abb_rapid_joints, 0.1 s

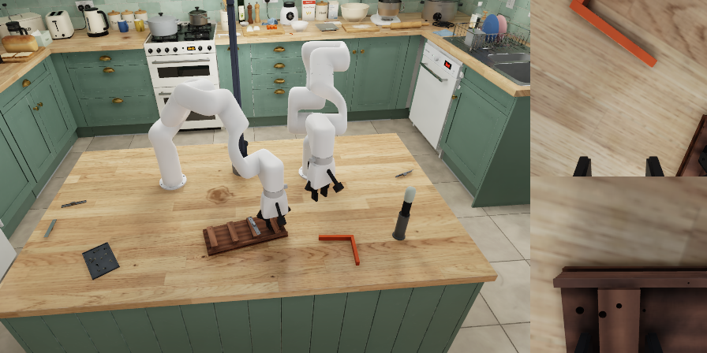R joints 73 36 -24 103 19 45 26, 416 118 41, 0 0 -100, 23 -97 0, 36. L joints 9 -19 -3 147 -1 52 38, 407 291 166, 1 0 -100, 50 -87 0, 37. Camera 1444 44 1028, -80 4 -60, 7 100 -3
T_ROB_R: MoveAbsJ [72.7,36.2,-24.0,102.7,19.3,45.3,25.8], vmax, fine, tool0;
T_ROB_R: g_MoveTo 35.9;
T_ROB_L: MoveAbsJ [9.3,-19.1,-2.8,147.1,-1.4,51.7,37.7], vmax, fine, tool0;
T_ROB_L: g_MoveTo 37.4;

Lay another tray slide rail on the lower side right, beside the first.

T_ROB_R: MoveAbsJ [72.7,35.9,-24.1,102.7,19.2,45.5,25.8], vmax, fine, tool0;
